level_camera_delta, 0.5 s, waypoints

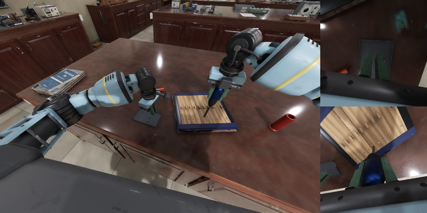R 237 325 332, -1 100 -1, 93 0 -36, 35. L -34 458 351, 12 99 -1, -52 5 -85, 9. Base. Head 12 50. Camera 521, 0 76 65, 100 0 0

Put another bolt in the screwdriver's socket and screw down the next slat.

R500498500500500500490 L478520492506558513501 B500500500
